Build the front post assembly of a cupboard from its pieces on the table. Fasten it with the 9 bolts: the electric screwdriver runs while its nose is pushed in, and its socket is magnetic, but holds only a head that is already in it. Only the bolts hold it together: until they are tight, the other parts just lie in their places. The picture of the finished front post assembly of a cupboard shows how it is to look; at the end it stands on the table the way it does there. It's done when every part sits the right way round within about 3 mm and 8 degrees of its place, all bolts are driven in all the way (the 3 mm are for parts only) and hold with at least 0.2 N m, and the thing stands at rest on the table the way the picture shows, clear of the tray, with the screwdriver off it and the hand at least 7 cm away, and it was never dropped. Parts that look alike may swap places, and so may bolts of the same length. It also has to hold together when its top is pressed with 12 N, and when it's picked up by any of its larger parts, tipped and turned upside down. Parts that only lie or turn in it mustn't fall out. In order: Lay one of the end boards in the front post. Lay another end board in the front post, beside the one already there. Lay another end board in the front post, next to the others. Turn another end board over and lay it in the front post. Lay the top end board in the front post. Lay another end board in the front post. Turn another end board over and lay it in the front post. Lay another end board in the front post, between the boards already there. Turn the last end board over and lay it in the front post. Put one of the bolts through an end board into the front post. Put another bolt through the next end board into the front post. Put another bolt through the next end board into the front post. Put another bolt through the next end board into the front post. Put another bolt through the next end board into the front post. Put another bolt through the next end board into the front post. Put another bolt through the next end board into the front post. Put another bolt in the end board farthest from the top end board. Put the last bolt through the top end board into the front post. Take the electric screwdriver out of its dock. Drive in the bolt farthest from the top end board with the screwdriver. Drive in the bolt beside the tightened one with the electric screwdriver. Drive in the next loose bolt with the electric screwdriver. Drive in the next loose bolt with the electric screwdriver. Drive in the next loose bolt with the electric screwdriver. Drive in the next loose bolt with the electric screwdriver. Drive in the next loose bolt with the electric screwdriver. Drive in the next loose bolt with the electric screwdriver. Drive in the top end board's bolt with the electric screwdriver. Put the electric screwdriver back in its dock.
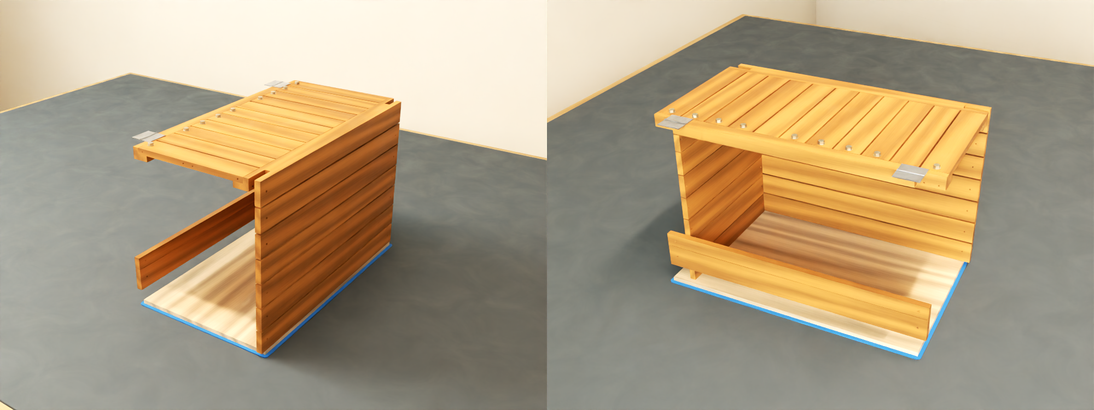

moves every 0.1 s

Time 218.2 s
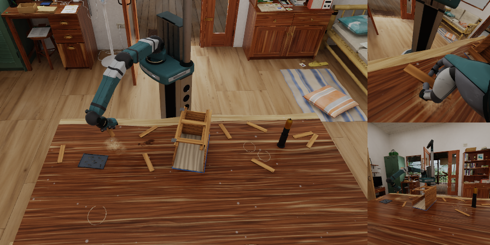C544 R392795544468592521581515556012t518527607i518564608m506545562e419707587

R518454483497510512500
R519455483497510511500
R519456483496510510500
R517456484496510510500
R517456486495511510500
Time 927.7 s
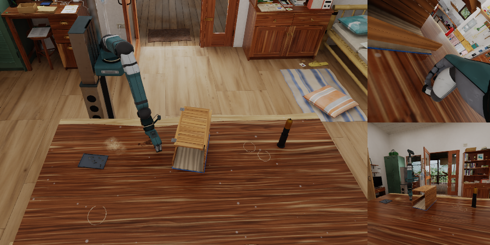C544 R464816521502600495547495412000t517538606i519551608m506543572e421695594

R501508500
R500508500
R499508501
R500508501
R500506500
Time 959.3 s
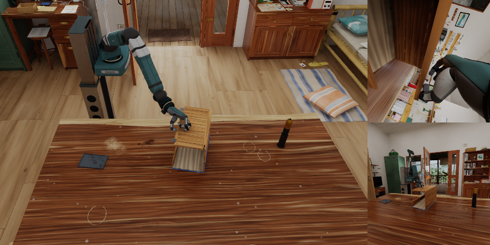C544 R497767511499544410599491494017t517524606i517570608m506544574e429681607

hold
hold
hold
hold
hold
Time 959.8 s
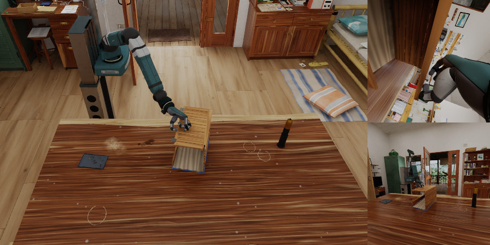C544 R497767511499544410599491494017t517524606i517570608m506544574e429681607

hold
hold
hold
hold
hold
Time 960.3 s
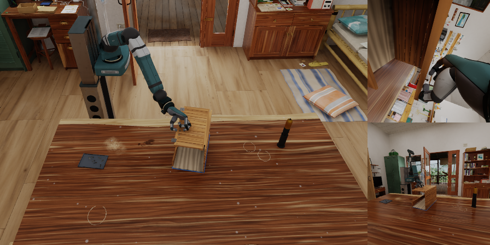C544 R497767511499544410599491494017t517524607i517570608m506544574e429681607

hold
hold
hold
hold
hold
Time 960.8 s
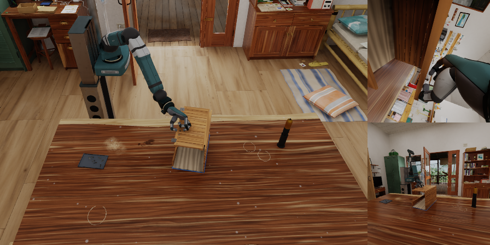C544 R497767511499544410599491494017t517524607i517570608m506544574e429681607

hold
hold
hold
hold
hold
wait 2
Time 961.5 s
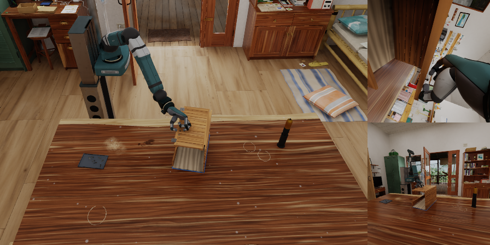C544 R497767511499544410599491494017t517524607i517570608m506544574e429681607

hold
hold
hold
hold
hold
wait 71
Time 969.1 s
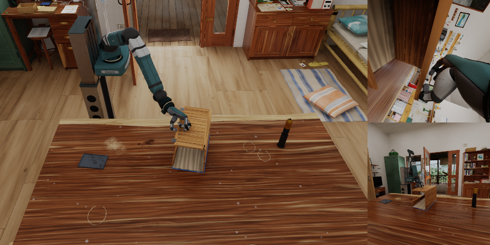C544 R497767511499544410599491494017t517524607i517570608m506544574e429681607

hold
hold
hold
hold
hold
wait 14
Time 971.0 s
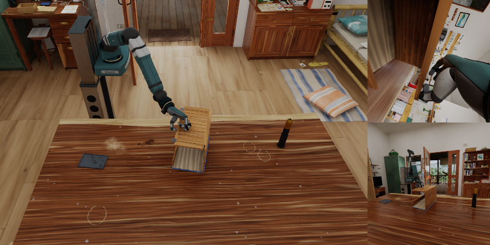C544 R497767511499544410599491494017t517524607i517570608m506544574e429681607

hold
hold
hold
hold
hold
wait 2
